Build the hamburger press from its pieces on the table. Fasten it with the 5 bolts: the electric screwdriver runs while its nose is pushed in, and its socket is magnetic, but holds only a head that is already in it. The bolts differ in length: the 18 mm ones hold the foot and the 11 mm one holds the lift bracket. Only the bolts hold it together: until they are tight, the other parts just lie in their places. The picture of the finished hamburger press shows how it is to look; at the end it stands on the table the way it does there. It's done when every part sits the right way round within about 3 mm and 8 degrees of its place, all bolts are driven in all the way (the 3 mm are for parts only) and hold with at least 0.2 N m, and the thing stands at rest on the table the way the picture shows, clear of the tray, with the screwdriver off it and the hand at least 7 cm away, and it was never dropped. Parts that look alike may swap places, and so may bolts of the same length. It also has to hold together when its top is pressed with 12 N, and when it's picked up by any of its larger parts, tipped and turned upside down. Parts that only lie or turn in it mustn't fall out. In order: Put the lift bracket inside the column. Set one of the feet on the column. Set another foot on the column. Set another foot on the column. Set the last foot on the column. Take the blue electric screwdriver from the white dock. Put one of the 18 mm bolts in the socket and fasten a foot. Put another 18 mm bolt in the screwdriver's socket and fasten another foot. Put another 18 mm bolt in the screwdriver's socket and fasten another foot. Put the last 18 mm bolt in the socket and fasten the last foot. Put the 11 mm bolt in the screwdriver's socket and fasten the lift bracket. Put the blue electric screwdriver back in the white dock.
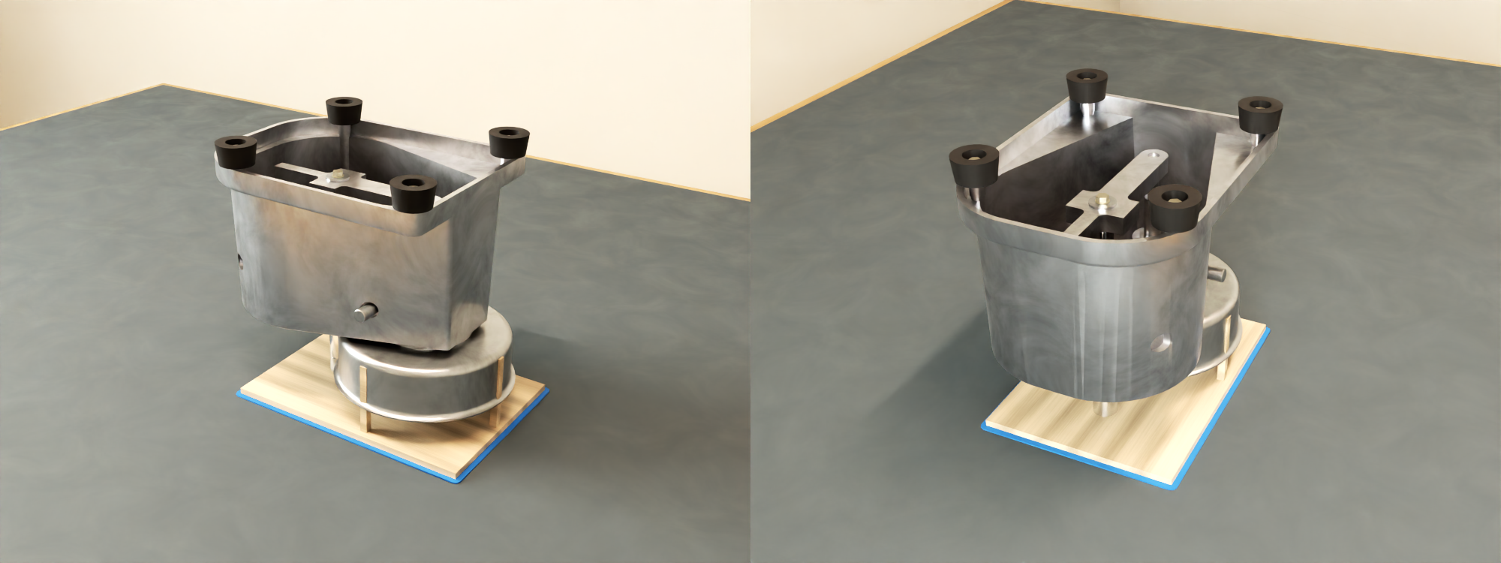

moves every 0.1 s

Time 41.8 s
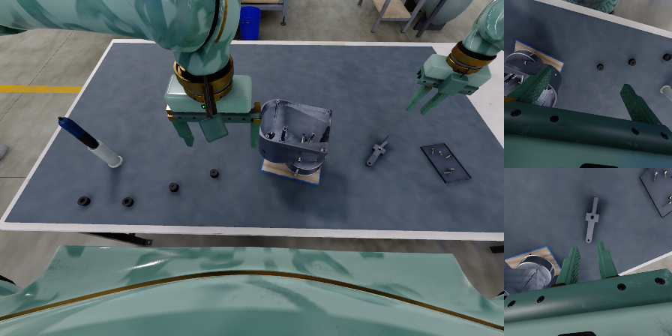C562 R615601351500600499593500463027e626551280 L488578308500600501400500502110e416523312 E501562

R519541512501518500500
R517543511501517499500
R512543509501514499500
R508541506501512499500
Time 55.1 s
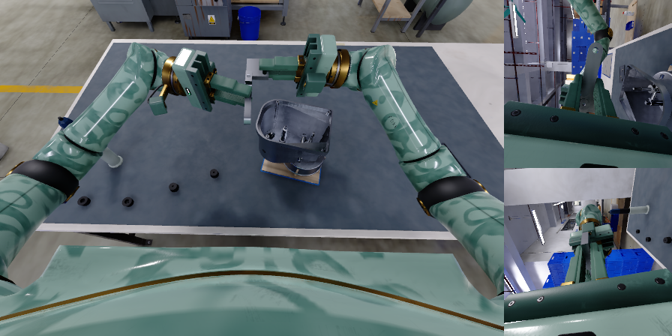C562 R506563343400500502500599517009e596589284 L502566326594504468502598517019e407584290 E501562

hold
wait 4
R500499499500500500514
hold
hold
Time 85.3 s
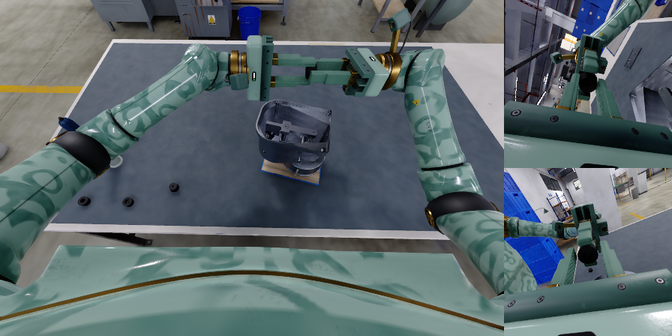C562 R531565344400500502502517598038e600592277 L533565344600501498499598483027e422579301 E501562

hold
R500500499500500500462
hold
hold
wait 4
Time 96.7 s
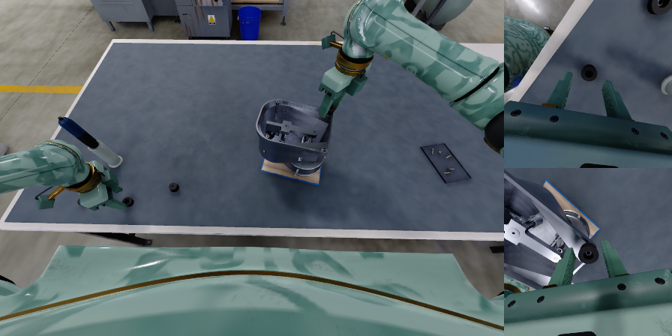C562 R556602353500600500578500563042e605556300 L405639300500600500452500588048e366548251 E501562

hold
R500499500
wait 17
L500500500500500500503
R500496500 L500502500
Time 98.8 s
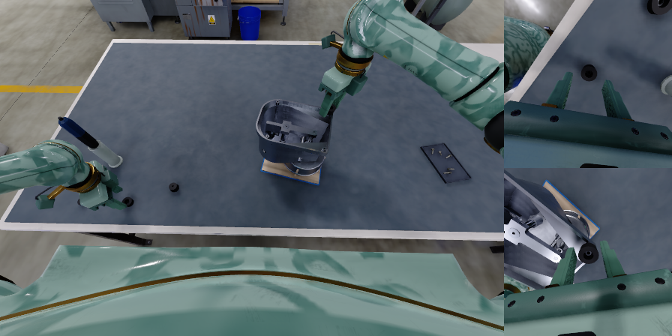C562 R556602353500600500578500563038e605556300 L405639300500600500452500588048e366548251 E501562

R501491500 L500506500500500500490
R501483499 L500511501
R502475498 L499516501
R510469493 L499516501
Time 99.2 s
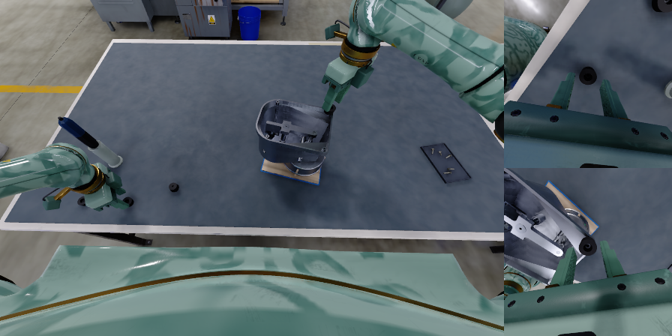C562 R557595353500600500578499563038e606551301 L405644301500600500452501588041e367551252 E501562

R521468485 L500513500
R529473479 L501509499
R531481477 L501507499
R528487479 L500504500
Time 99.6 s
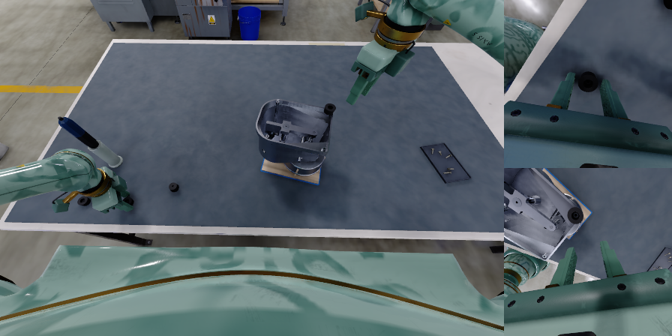C562 R567584345500600501578499563038e616544294 L405649301500600500452500588041e367554253 E501562

R522490482 L500501500500500500460
R515492486 L500500500
R510495491
R505498495
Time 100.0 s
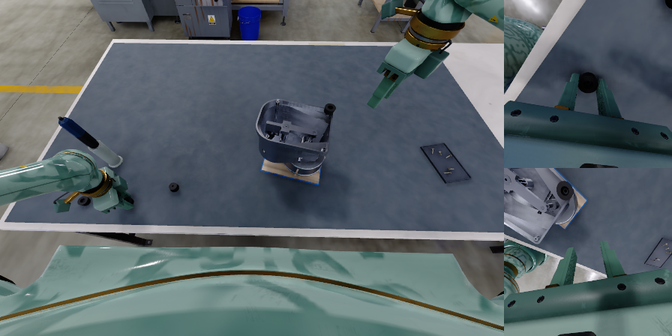C562 R575580339500600501578500563038e623541288 L405649301500600499452501588028e368555254 E501562

hold
hold
hold
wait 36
L500499500
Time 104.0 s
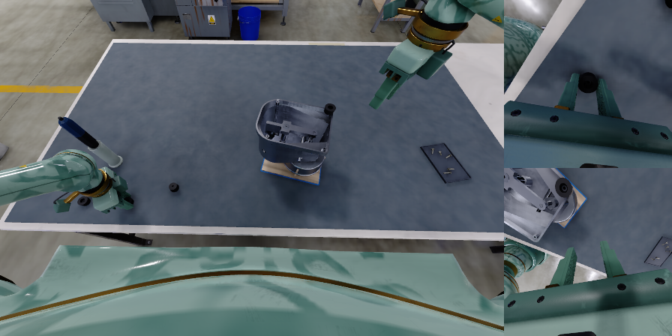C562 R575580339500600500578500563038e623541287 L405649301500600500452501588028e368555253 E501562

L500494499
L501487499
L503476500500503500500
L508467502500505500500
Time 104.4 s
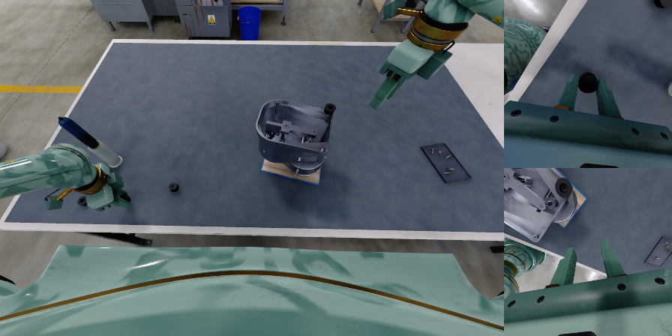C562 R575580339500600500578500563038e623541287 L406641301500600500455500589028e367551252 E501562

L518463506500508500500
L530464509500511500500
L537468510500513500500
L539471510499514500500
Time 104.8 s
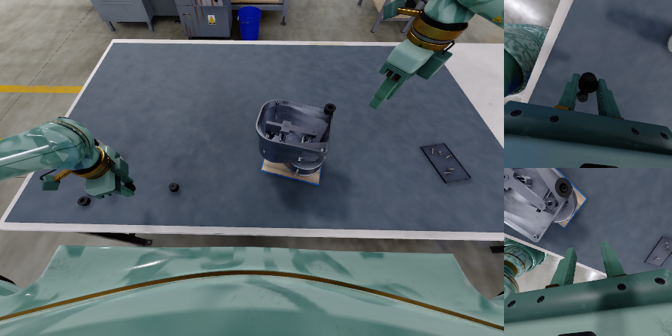C562 R575580339500600500578500563038e623541287 L419626305500600500470500595028e367551256 E501562

L541473511499515500500
L542474511500516500500
L543476511500517500500
L543477511500517500500
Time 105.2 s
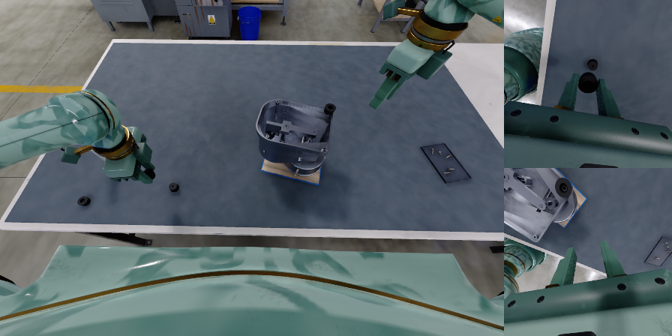C562 R575580339500600500578500563038e623541287 L437615310500600500494500600028e374559270 E501562

L543477512500517500500
L543478512500518500500
L543479511500518500500
L544480510500518499500
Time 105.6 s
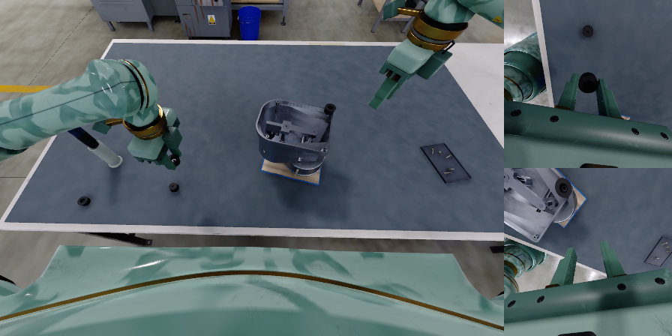C562 R575580339500600500578500563038e623541287 L456606315499600500521500598028e387561289 E501562

L545480510500518499500
L545479510500518499500
L545479512500517500500
L545480514500517500500
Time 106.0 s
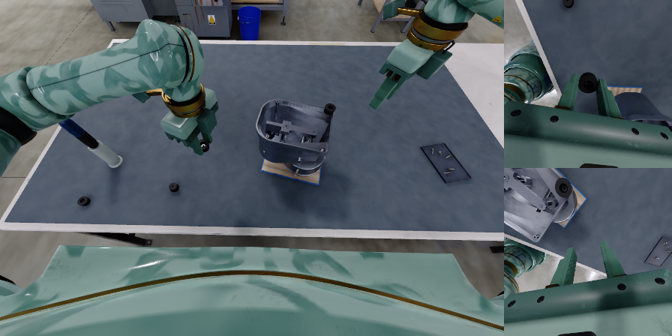C562 R575580339500600500578500563038e623541287 L476597321499600499547501588028e405557305 E501562

L544482513501517499500
L544483512501516499500e544495518
L546485513501515499500
L548489514500514499500
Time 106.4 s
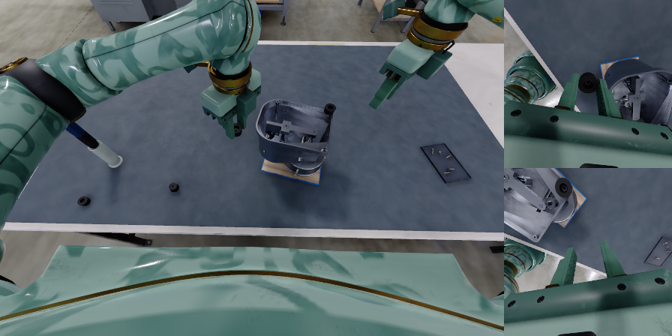C562 R575580339500600500578500563038e623541287 L496590327499600500567501575028e425553313 E501562

L547495514500512499500
L544502512501510499500e546508502
L531513508501508499500
L517522504501506499500
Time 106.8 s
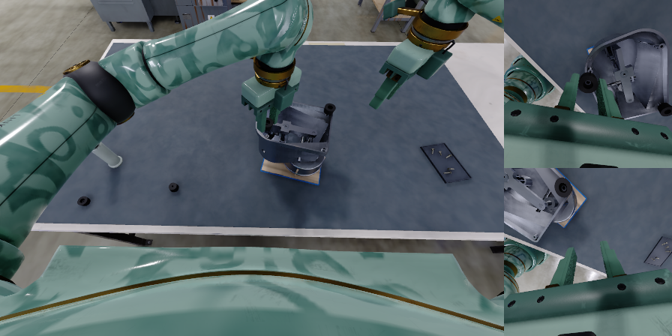C562 R575580339500600500578500563038e623541287 L511592331499600499576501565028e444555315 E501562

L506520502
L500513500
L499506499
hold
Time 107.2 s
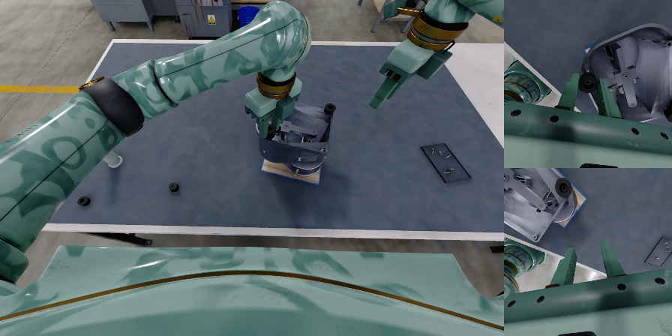C562 R575580339500600500578500563038e623541287 L513598331500600500578500563028e445560313 E501562

L500500500
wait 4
L499501500
L499503500
L499504500
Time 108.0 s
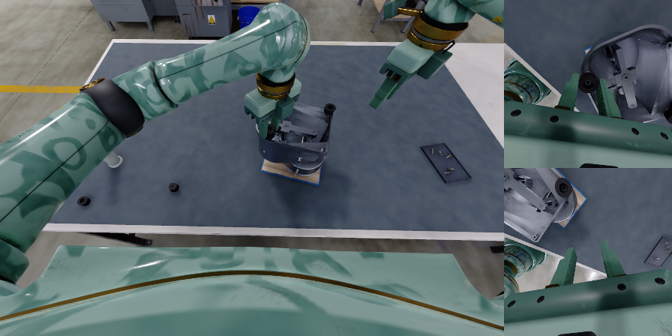C562 R575580339500600500578500563038e623541287 L513599331500600500578500563028e445561313 E501562

L498504500
L499504500
L500504499
L501503499
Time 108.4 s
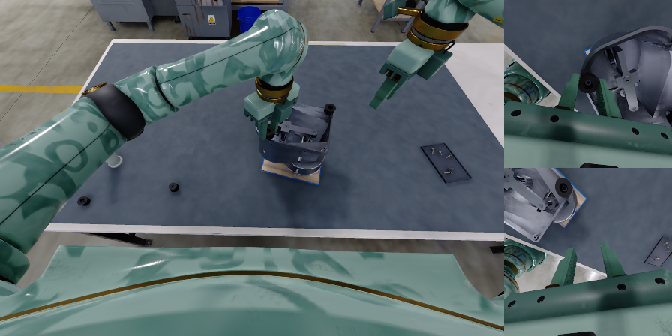C562 R575580339500600500578500563038e623541287 L513601332500600500578500563028e445562313 E501562

L501503499
L502503498
L502503498
L500499500
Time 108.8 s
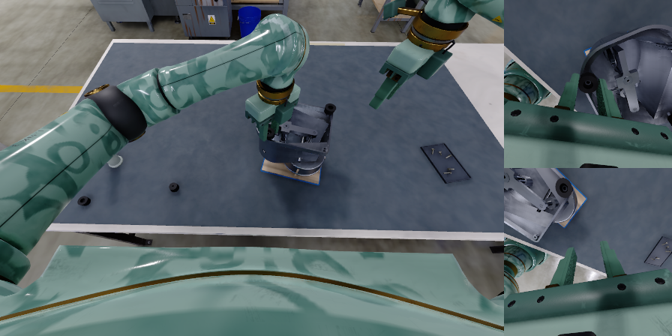C562 R575580339500600500578500563038e623541287 L513601332500600500578500563028e446563312 E501562

hold
hold
L499500499
hold
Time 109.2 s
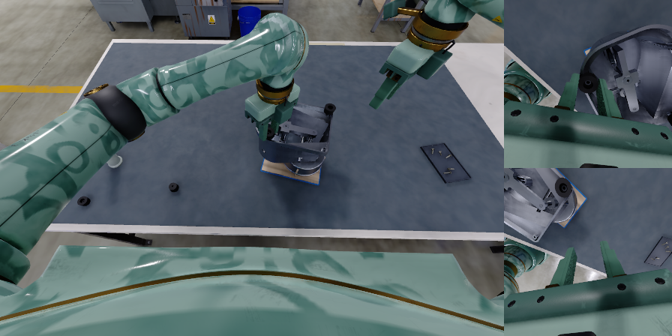C562 R575580339500600500578500563038e623541287 L513601332500600500578500563028e445563312 E501562

hold
L500499499500501500514
L500499499500501500510
hold
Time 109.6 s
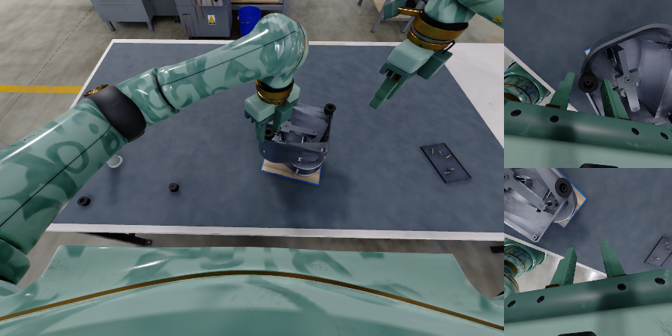C562 R575580339500600500578500563038e623541287 L513601331500600500578500562042e445563312 E501562

L500500500
hold
hold
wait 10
L500498499
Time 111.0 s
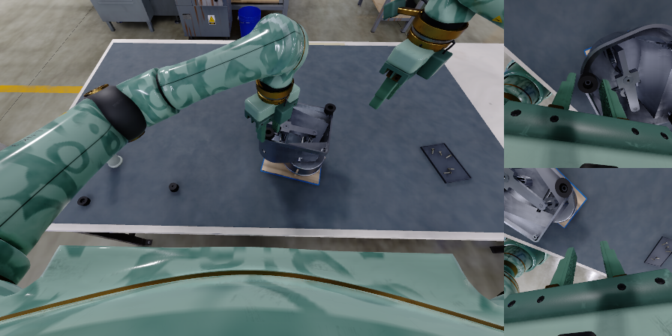C562 R575580339500600500578500563038e623541287 L513601331500600500578500562038e445563312 E501562

L500493499
L499485499
L495475498500500498500
L488469496500501495500
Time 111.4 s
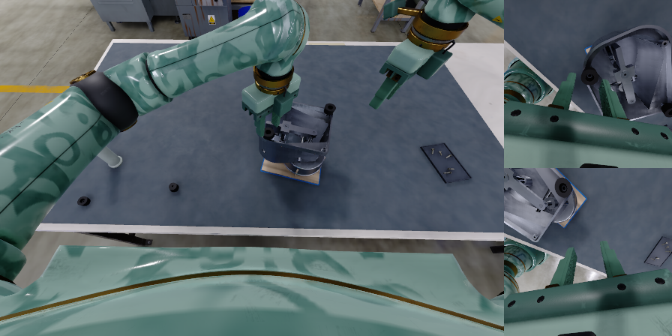C562 R575580339500600500578500563038e623541287 L511593331502600500578498562038e443558314 E501562

L472476492500501492500
L457488489500502490500e447512491
L451498488499503489500
L451504489499503488505
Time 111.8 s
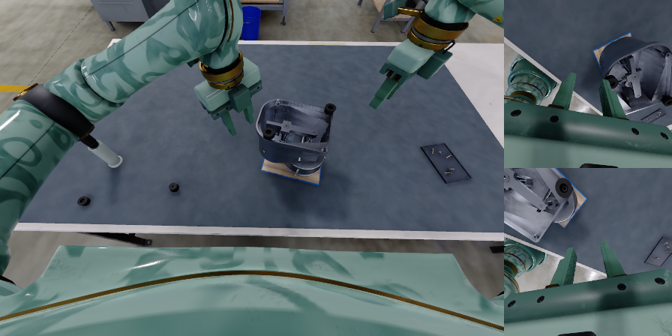C562 R575580339500600500578500563038e623541287 L496588327516599500579487560038e423561311 E501562

L452506490500503488500e446530466
L453507489500503488500
L452509489500503488500
L451510488500504488500
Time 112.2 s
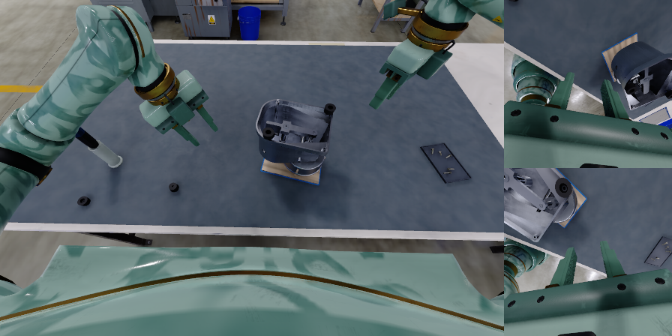C562 R575580339500600500578500563038e623541287 L476591323534594500578472556043e400573294 E501562

L451511488501504489500e460519445
L451512488501503491500
L450513489501503493505
L449514490502504495503e475501450
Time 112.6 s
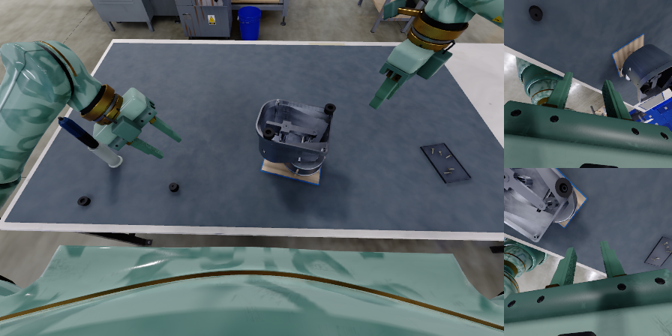C562 R575580339500600500578500563038e623541287 L452597317548588499575459551048e384578270 E501562

L448515490502504498500
L448515489501504501500e483494460
L449515489501504503500
L449516489502504506500
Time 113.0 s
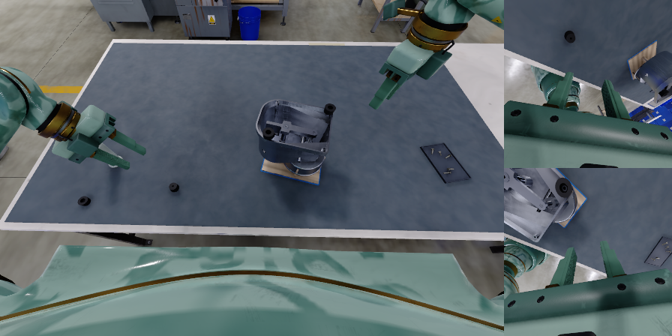C562 R575580339500600500578500563038e623541287 L430603313548588499579458545046e377577252 E501562

L448517488502504508500e492494471
L447519488501503510500
L447519489501503512500
L447518491501504513504e500501483
